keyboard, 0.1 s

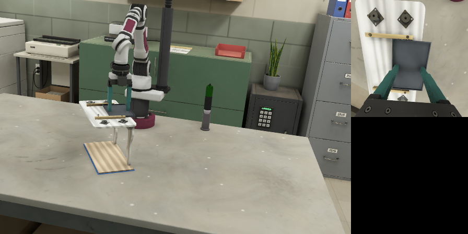R -180 463 1429, 0 100 0, 93 0 37, 60. Camera 669, 3 32 95, 100 -9 0

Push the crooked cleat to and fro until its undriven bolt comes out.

> z20
